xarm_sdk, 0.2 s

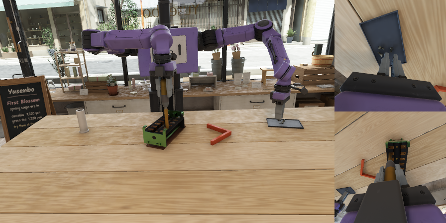R 534 -83 223, 0 1 -100, -45 -90 -1, 30. L 471 464 41, 0 0 -100, 63 -77 0, 12. Base. Camera 1412 -186 475, -93 12 -35, 14 99 -6
right.set_servo_cartesian([533.8, -82.7, 223.1, -179.6, 0.0, -26.5])
right.set_gripper_position(268)
left.set_servo_cartesian([470.8, 463.7, 41.2, 179.9, 0.1, 39.2])
left.set_gripper_position(105)
base.move(0.0, 0.0, 0.0)

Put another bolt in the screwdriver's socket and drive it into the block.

right.set_servo_cartesian([534.0, -82.6, 217.9, -179.6, 0.2, -26.5])
right.set_gripper_position(0)
left.set_servo_cartesian([471.4, 463.6, 40.9, 179.9, 0.1, 39.2])
base.move(0.1, 0.0, 0.0)
